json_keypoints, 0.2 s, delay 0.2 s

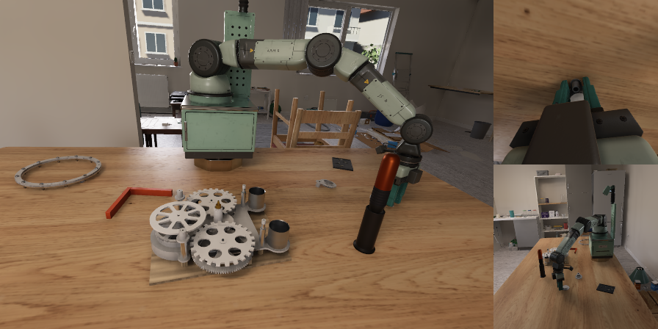R 353 510 782, 0 0 -100, 37 -93 0, 28. Camera 930 -52 1158, -90 16 -40, 15 99 6
{"arm": {"points": [353.4, 510.0, 902.3, 344.0, 532.7, 782.4, 361.9, 488.1, 782.2]}}

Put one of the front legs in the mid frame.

{"arm": {"points": [353.3, 509.9, 902.3, 349.1, 519.5, 782.3, 356.6, 500.9, 782.3]}}
